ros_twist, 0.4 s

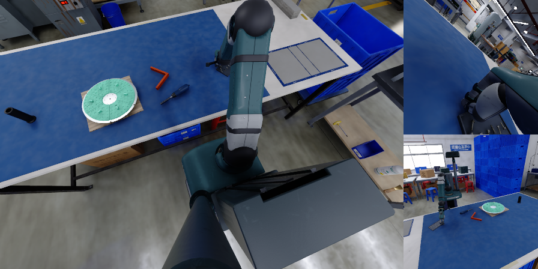R 670 -182 16, 20 -6 -98, 93 -30 21, 0, tips 12 42 120, 21 44 123, 3 46 125. Base. Camera -7 155 676, 34 -12 -93, -33 -95 0

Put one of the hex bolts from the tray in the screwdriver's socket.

twist: {linear: {x: 0.024, y: 0.009, z: 0.028}, angular: {x: 0.00, y: 0.01, z: 0.02}}
gripper: {position: 0.000}
thumb: {thumb_x: 0.000, thumb_y: 0.000, thumb_z: 0.000}
index: {index_x: 0.000, index_y: 0.000, index_z: 0.000}
middle: {middle_x: 0.000, middle_y: 0.000, middle_z: 0.000}
cmd_vel: {linear: {x: 0.000, y: 0.000}, angular: {z: 0.000}}
